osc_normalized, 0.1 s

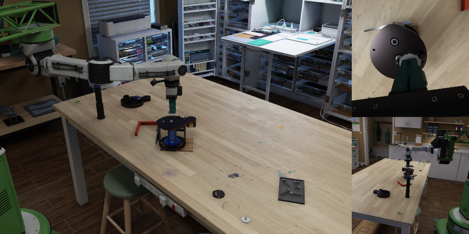R 570 -531 178, 0 0 -100, 92 38 0, 7. Base. Camera -788 -1240 896, 80 41 -44, 44 -90 -2

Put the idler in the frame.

[-0.003, 0.000, -0.022, 0.000, 0.000, 0.000, 0.91, 0.000, 0.000, 0.000]
